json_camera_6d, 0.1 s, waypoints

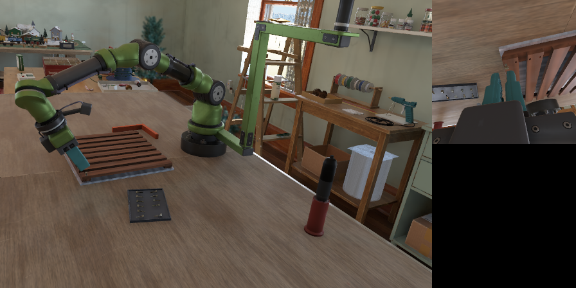R -354 50 917, 30 74 60, -53 -39 75, 10. Camera 476, 11 -93 -36
{"arm": {"position": [-0.354, 0.050, 0.917], "rotation": [-0.792, 0.545, -0.275, -0.532, -0.394, 0.749], "gripper": 0.010}}

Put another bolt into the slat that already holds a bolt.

{"arm": {"position": [-0.284, 0.052, 0.907], "rotation": [-0.901, 0.130, -0.415, -0.409, -0.577, 0.707], "gripper": 0.015}}
